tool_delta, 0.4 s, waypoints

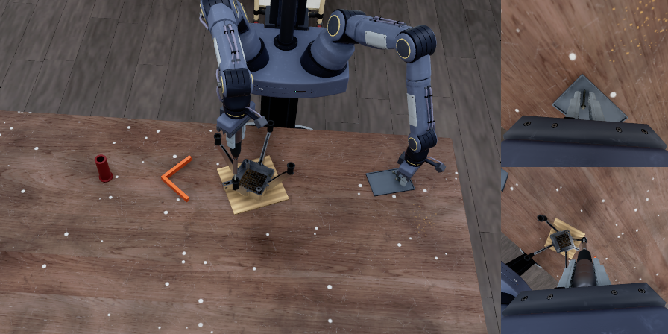R -14 1265 1019, -1 100 0, -61 -1 -79, 31. L 569 1632 1144, -1 100 0, -63 0 -78, 15. Base. Camera 1661, 2 81 59, 100 -2 0

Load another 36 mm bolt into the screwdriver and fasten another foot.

R501499510500500500469 L501500503 B500500500
